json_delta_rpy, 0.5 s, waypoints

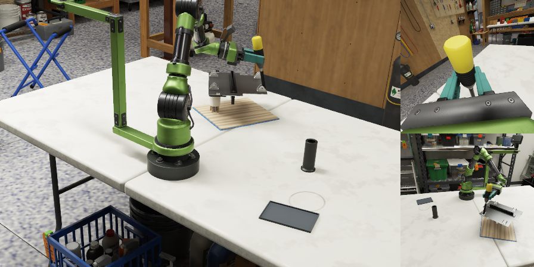R 489 24 1018, 64 -75 -19, -76 -64 -1, 35. Camera -1131 -1054 1618, 69 58 -43, 65 -76 3

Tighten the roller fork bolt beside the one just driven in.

{"arm": {"position": {"x": -2.7, "y": -0.9, "z": 0.7}, "rotation": {"roll": 0.3, "pitch": -0.3, "yaw": 0.3}, "grip": 0.26}}
